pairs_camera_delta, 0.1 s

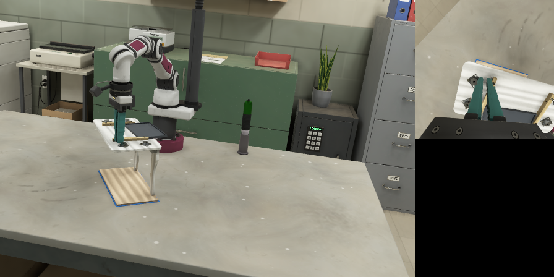R -269 -1 1377, -10 94 32, -57 -32 76, 8. Camera 669, 9 -94 -32

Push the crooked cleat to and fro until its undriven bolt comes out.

position x=-2 y=+0 z=+2 rotation rx=+0.2 ry=+0.1 rz=+0.1 grip=+20
